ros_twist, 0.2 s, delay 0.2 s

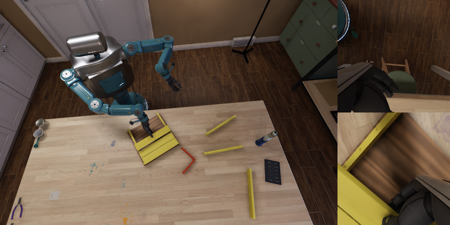R 710 41 77, 93 1 -36, -36 3 -93, 6, tips 15 35 124, 21 54 126, 4 56 125. L 512 417 140, 86 36 -36, 34 12 93, 44, tips 15 -17 125, 21 -76 125, 4 -76 126. Base. Camera 1116 6 1157, -41 20 -89, 54 84 -6

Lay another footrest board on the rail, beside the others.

right_twist: {linear: {x: 0.006, y: -0.002, z: -0.039}, angular: {x: 0.04, y: -0.01, z: 0.00}}
right_gripper: {position: 0.000}
right_thumb: {thumb_x: 0.000, thumb_y: 0.000, thumb_z: 0.000}
right_index: {index_x: 0.000, index_y: 0.000, index_z: 0.000}
right_middle: {middle_x: 0.000, middle_y: 0.000, middle_z: 0.000}
left_twist: {linear: {x: 0.000, y: 0.000, z: 0.000}, angular: {x: 0.00, y: 0.00, z: 0.00}}
left_gripper: {position: 0.045}
left_thumb: {thumb_x: 0.000, thumb_y: 0.000, thumb_z: 0.000}
left_index: {index_x: 0.000, index_y: 0.000, index_z: 0.000}
left_middle: {middle_x: 0.000, middle_y: 0.000, middle_z: 0.000}
cmd_vel: {linear: {x: 0.000, y: 0.000}, angular: {z: 0.00}}
